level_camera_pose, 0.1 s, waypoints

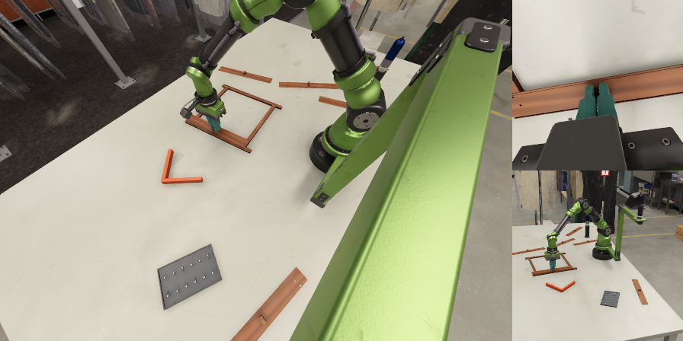R -157 503 464, 0 100 0, 87 0 -49, 7. Camera 528, 0 88 48, 100 0 0
R461626366500600500587500451007

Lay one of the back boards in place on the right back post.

R461626366500600500587500451022
